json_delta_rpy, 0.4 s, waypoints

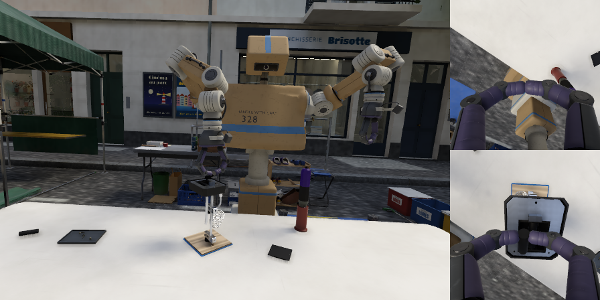R 455 -193 221, 5 5 -100, 64 -76 -1, 9, tips 0 -14 130, 0 11 130. L 350 339 333, 0 0 -100, 63 -78 0, 0, tips 0 7 129, 0 -6 129. Base. Camera 1162 -131 409, -99 -4 -14, -4 100 4

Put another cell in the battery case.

{"right": {"position": {"x": -0.5, "y": -1.2, "z": -20.2}, "rotation": {"roll": -0.4, "pitch": 0.0, "yaw": -0.1}, "grip": 0.00, "thumb": {"thumb_x": 0.0, "thumb_y": 4.2, "thumb_z": -2.3}, "index": {"index_x": 0.0, "index_y": -6.6, "index_z": -3.0}}, "left": {"position": {"x": 0.0, "y": 0.1, "z": 0.0}, "thumb": {"thumb_x": 0.0, "thumb_y": -3.6, "thumb_z": -2.0}, "index": {"index_x": 0.0, "index_y": 5.0, "index_z": -2.7}}}
